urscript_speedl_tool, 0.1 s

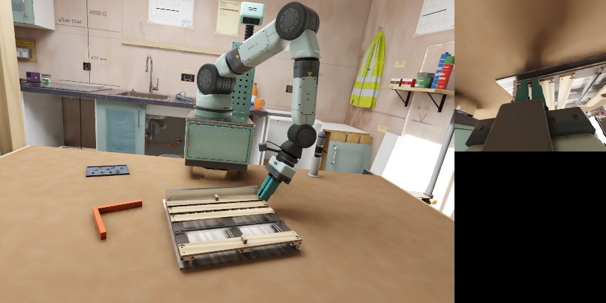R 157 352 775, -41 91 -10, 25 0 -97, 11. Camera 1160, 3 27 96, 99 -11 0

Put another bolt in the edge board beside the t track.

speedl(in_tool([-0.072, 0.017, -0.060, 0.03, 0.04, 0.13]), a=5)
rq_move(225)
